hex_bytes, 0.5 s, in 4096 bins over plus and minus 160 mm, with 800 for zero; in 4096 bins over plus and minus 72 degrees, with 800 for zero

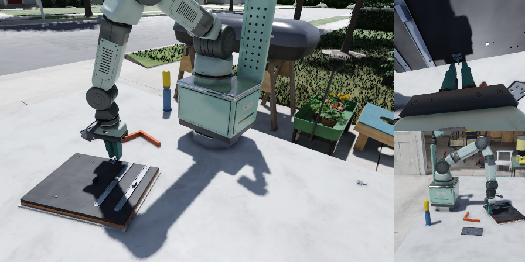R -262 486 703, 2 100 9, -97 0 24, 15. Camera 527, 1 48 88, 100 -3 0

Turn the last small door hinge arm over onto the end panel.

7915D769D7DE80468ED69
